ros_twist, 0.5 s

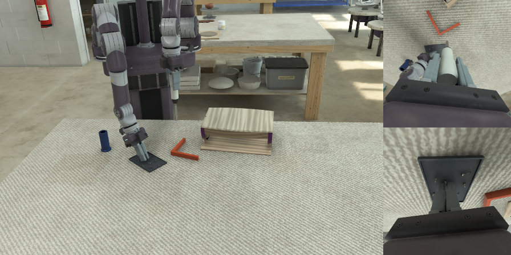R 404 -99 21, 29 26 -92, -67 75 0, 7. L 427 49 342, 0 0 -100, 97 26 0, 35. Base. Camera 1728 -164 841, -87 18 -46, 23 97 -4

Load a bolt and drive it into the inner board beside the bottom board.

right_twist: {linear: {x: 0.000, y: 0.001, z: -0.001}, angular: {x: 0.00, y: 0.00, z: -0.01}}
right_gripper: {position: 0.015}
left_twist: {linear: {x: 0.000, y: 0.000, z: 0.000}, angular: {x: 0.00, y: 0.00, z: 0.00}}
left_gripper: {position: 0.025}
cmd_vel: {linear: {x: 0.000, y: 0.000}, angular: {z: 0.000}}
